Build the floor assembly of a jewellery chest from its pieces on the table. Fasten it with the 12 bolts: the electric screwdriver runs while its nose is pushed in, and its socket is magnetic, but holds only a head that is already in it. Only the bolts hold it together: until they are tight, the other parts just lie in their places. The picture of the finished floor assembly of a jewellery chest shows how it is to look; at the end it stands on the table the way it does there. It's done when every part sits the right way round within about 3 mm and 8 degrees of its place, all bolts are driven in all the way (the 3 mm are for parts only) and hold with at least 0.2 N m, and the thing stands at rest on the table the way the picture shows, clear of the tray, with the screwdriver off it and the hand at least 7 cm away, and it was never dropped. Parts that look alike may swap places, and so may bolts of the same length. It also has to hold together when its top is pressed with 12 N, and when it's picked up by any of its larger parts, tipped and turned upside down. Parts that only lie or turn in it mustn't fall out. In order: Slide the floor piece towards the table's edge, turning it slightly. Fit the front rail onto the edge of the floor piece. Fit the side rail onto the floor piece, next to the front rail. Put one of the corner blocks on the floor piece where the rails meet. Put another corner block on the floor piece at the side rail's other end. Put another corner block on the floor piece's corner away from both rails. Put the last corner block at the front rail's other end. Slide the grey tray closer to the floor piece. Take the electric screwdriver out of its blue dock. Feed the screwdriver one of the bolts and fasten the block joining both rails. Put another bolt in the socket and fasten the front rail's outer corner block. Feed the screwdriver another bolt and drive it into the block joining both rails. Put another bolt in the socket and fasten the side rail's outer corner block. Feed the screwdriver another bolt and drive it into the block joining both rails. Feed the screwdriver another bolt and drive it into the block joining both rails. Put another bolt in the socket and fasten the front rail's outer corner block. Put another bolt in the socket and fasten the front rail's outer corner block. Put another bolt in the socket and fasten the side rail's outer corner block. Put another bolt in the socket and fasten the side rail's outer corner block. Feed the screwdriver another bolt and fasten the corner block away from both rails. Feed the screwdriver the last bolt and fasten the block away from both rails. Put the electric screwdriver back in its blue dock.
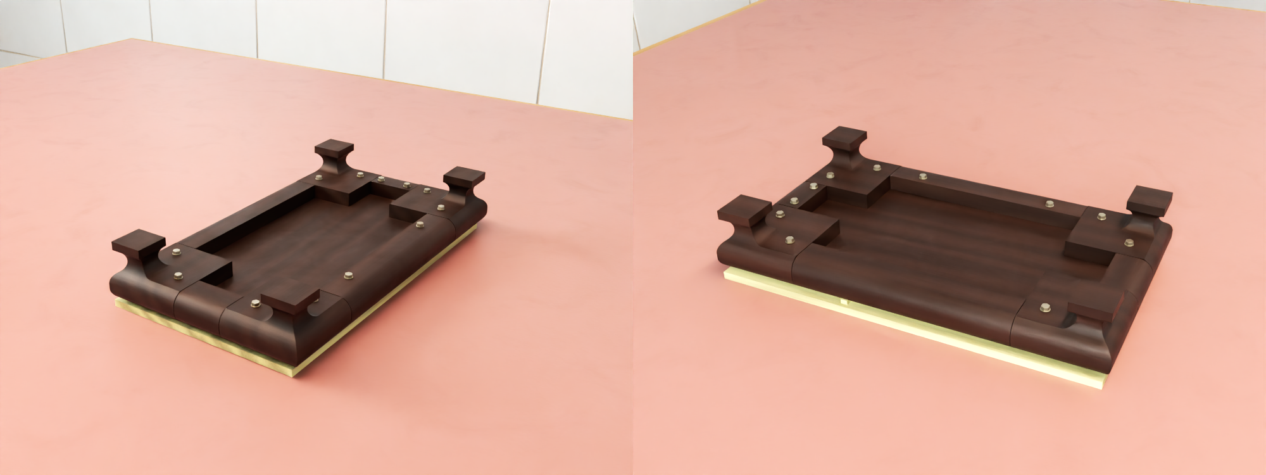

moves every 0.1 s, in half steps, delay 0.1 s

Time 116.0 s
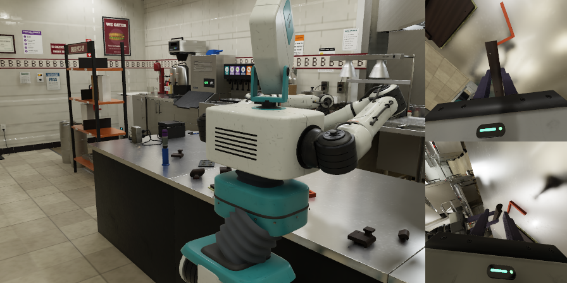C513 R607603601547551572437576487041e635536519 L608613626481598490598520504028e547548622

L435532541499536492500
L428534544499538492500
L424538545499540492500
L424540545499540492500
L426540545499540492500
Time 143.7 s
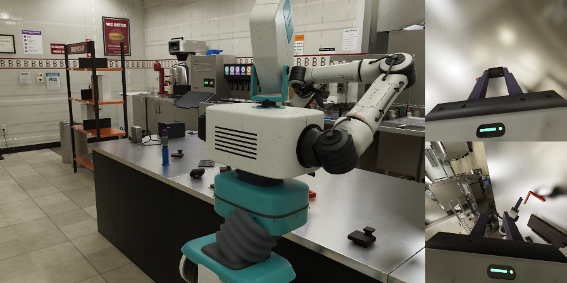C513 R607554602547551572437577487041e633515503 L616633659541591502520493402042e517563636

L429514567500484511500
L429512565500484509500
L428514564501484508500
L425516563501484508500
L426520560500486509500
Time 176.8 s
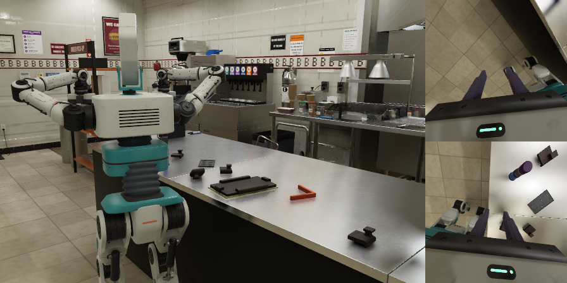C513 R439589743498600501583501556041e512522721 L339589710500600499600500507058e296537650

R515500496500504498500 L511500510500504500500 B500500425
R512500497 L509500509 B500500423
R510500496498502500500 L510500506500502500500 B500500421
R508500496 L508500504500504500500 B500500419
R508500495500502500500 L506500503 B500500417
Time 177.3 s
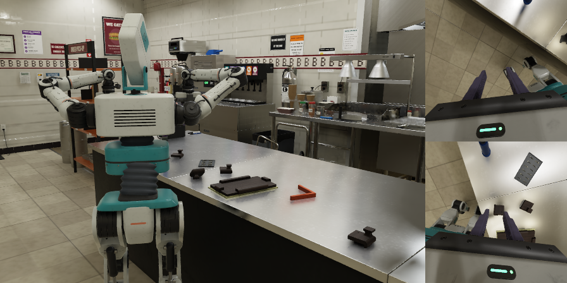C513 R474589732499600501596501527041e536523690 L368589732500600499597500475058e309537688

R505500495 L507498503 B500500417
R503500497500502500500 B500500417
B500500417
B500500417
B500500419
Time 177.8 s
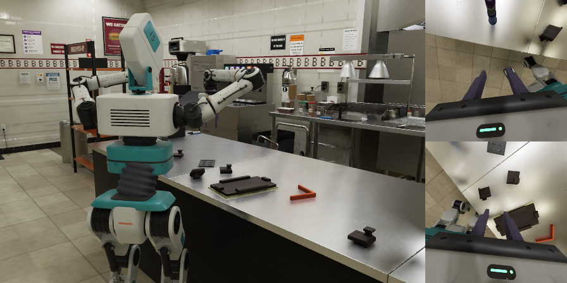C513 R504589710499600501600501494041e550524650 L404588744500600499584500445058e334536721

R497498504 L497500499 B500500422
R496498505499498498500 L493500500 B500500424
R495500506 L490500500502498499500 B500500427
R493500508500498500500 L490500500 B500500431
R495500510500496500500 L489500502500496500500 B500500435
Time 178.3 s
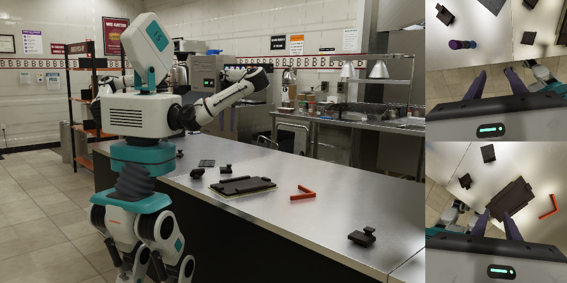C513 R523589683500600501594500465041e549524613 L436588744500600499564500423058e363537743

R496500513 L486500503 B500500439
R495500514500496500500 L486500503500496500500 B500500443
R493500515500496500500 L486500504500496500500 B500500449
R495500516500496500500 L484500505500496500500 B500500455
R494500518500496500500 L481500506500496500500 B500500460
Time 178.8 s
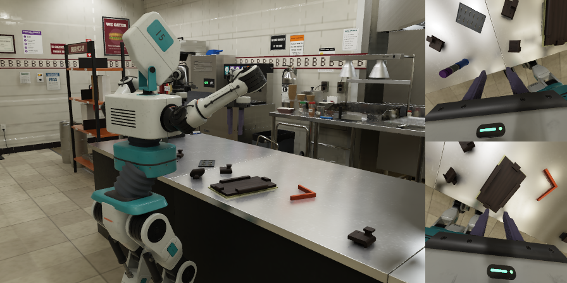C513 R531589663500600501585501448041e541522588 L458588739499600499548500412058e387537754

R494500520500494500500 L480500508500494500500 B500500466
R495500520500494500500e495486520 L481500507500494500500 B500500473
R494500522500494500500 L479500508500494500500 B500500479
R494498522501494498500 L477500508500494500500 B500500486
R495500522500494500500 L477500508500494500500 B500500493
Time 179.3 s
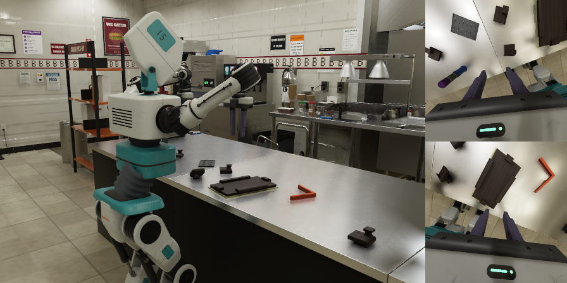C513 R533589655500600501581501442041e535519580 L466588737499600500542500409058e396538758

R495500522500494500500 L479500509500494500500 B503500498
R496500520 L482500509500496500500 B510500500
R499500515500498500500 L488500505 B516500500
R502502510500498500500 L495502504499498502500 B513500500
hold
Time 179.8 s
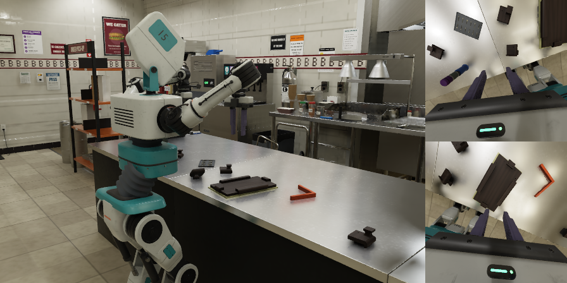C513 R534588661500600501583500444041e537518586 L465588740500600500544500410058e395539762

hold
hold
hold
hold
hold
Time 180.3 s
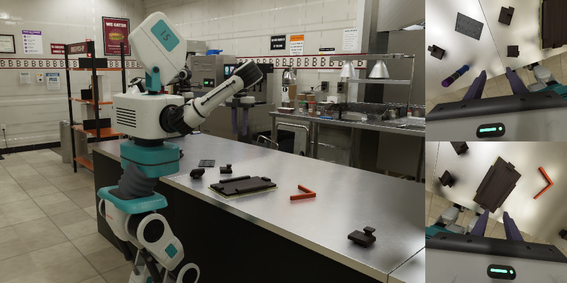C513 R535589662500600501583500445041e538518587 L465589742499600500545500411058e396539763

hold
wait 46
R500500500500500500511
R500506509500498500500
R497514523503494499500
R495526540505490498500
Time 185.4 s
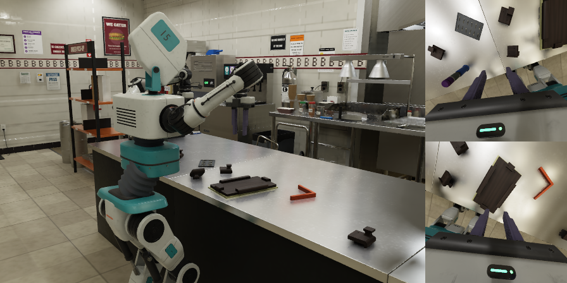C513 R535589663500600501584500445041e538518588 L465588741499600500545500411058e396539763

R494534554505486498500
R492540566505484498500
R491546577507482499500
R491548581510480498500
R493548582510480498500
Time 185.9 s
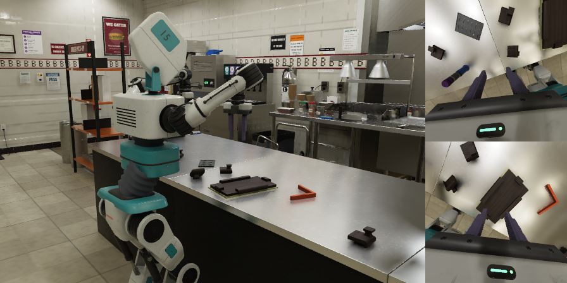C513 R533599679501600506590502457052e540520602 L465589742499600500545500411058e396539763

R493548582510482498500e500518568
R490548583510482498500
R490548583511480497500
R493548582511480497500
R493548582508480497500
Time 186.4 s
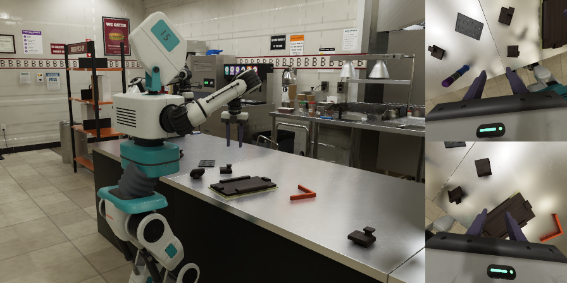C513 R531612701501599514597503475052e541526621 L465589742499600500545500411058e396539763

R492548584508480497500
R492548584511480497500
R493546582511482497500
R493546578510482498500
R490548574508482497500
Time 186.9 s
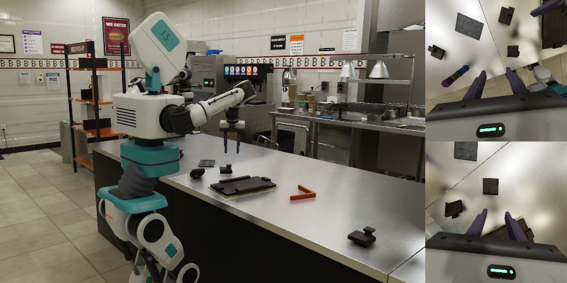C513 R529625724500598521600502494052e538539639 L465588742499600500545500411058e396539763

R492548563508486497500
R494542551507490499500
R497536532
R498528517503498499500
R501518507
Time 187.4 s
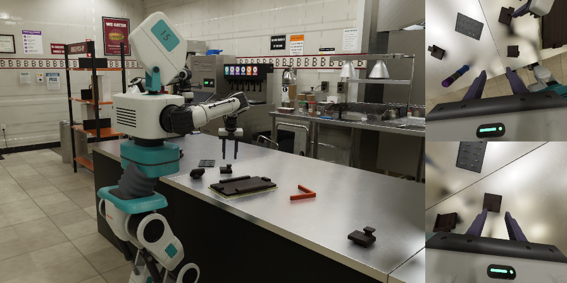C513 R526638739497597525600501505052e532551650 L465589742499600500545500411058e396539763

R501508503501500498500
hold
hold
hold
hold
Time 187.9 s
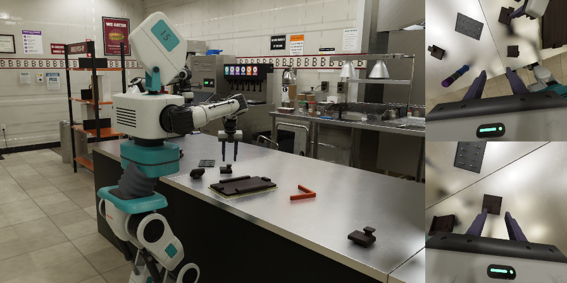C513 R526640740498597526600500506052e532553651 L465589742499600500545500411058e396539763

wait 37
R499508502
R498516504
R499524506
R499528511499502502500
R497530510
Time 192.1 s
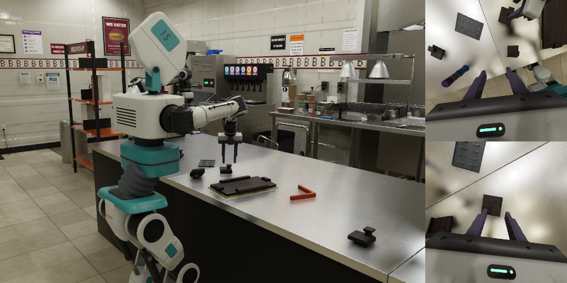C513 R526644741498597526600501505052e531555652 L465588742499600500545500411058e396539763

R500528509
R502522505
R501512503
R499506502
hold
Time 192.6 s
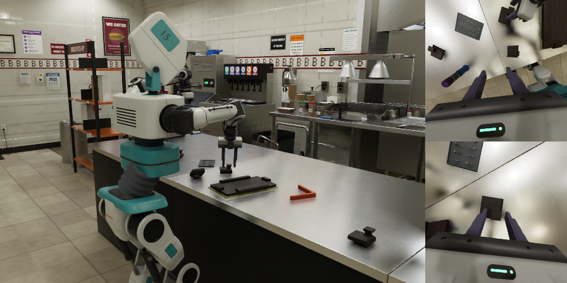C513 R526650743497597526600501505052e529560655 L465589742499600500545500411058e396539763

hold
R500500500500500500460
R500500500500500500460
R500500500500500500460
R500500500500500500460
hold
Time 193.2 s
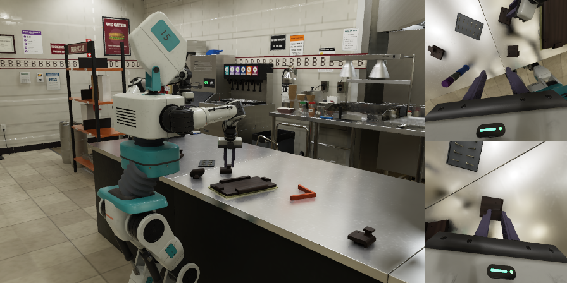C513 R526650743498597526600501505028e529560655 L465589742499600500545500411058e396539763

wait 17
R501494498
R502484496
R509472491500498500500
R519462481500496500500
R531458467500492500500e528464465
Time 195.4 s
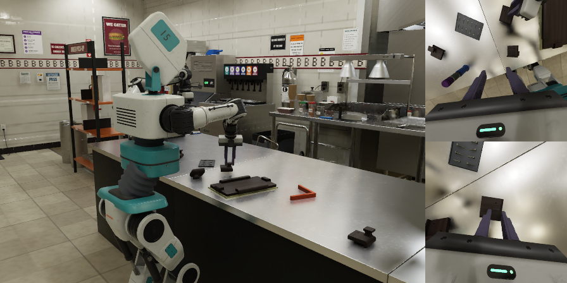C513 R527646742498597526600501506028e530558654 L465589742499600499545500411058e396539763

R544462451500488500500
R551468441500486500500
R557472435499486502500
R560478432499486502500
R561484431499484502500
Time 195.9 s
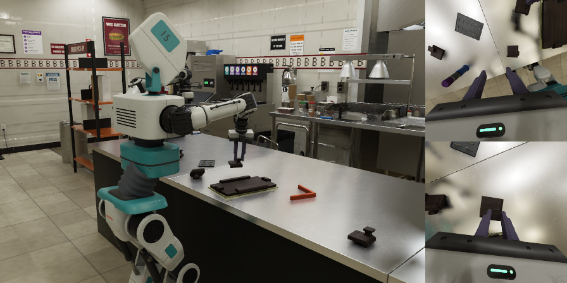C513 R541636727495597526598501517028e540550640 L465588742499600499545500411058e396540763

R561486431498484499500
R562490429498486499500
R562494429500486500500
R561496426500484500500e519502438
R561500426500484500500
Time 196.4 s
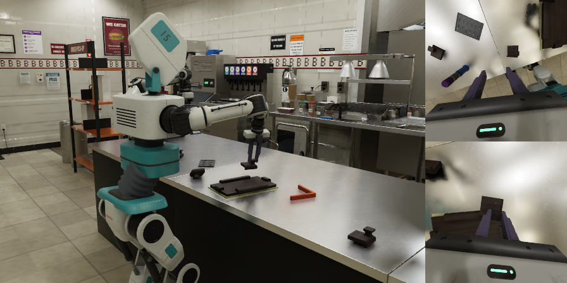C513 R558633707491596525595501531028e549550621 L465589742499600499545500411058e396540763

R565504428500486500500
R564510430500486500500
R560514432500486500500
R555518439498486499500
R544518446498488499500
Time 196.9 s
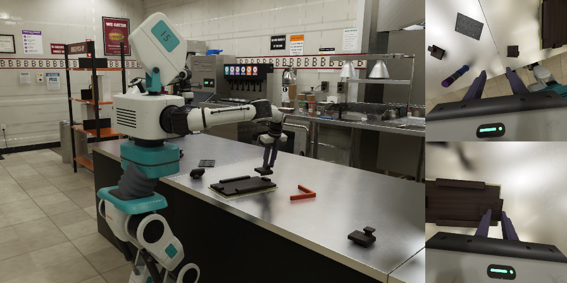C513 R575636688488596524590500545028e552554606 L465589741499600499545500411058e396540763

R532518460500492500500
R520518474500496500500
R512514486498498499500
hold
R500502500
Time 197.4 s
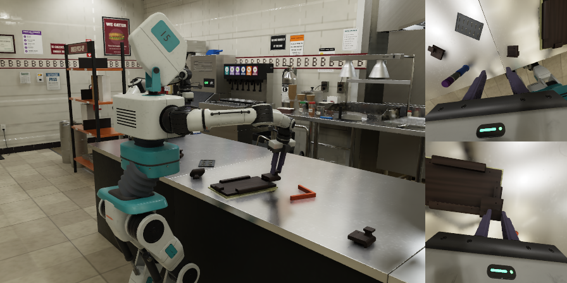C513 R582640680487597522587500550028e553558602 L465589742499600500545500411058e396540763

Re499494502
hold
hold
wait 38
R500500500502500501500
R498500499
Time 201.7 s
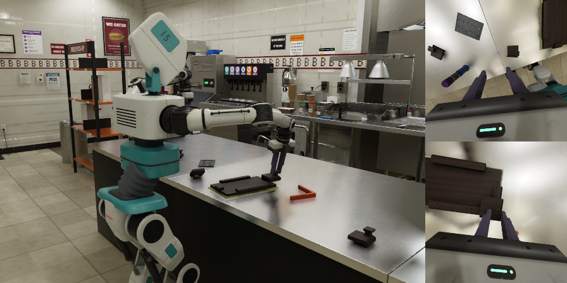C513 R582640680487597522587500550028e553557602 L465589742499600500545500411058e396540763

R499504497501498503500
R499508497
R498516499
R498522499
R500524500
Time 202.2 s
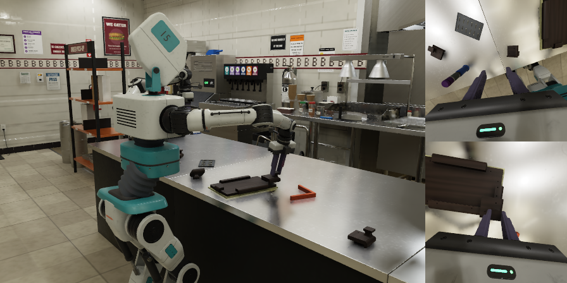C513 R581642679485596523586501551028e553558602 L465589742499600500545500411058e396540763

R499524502
R499518502
R497510501
R496506500
R496504500
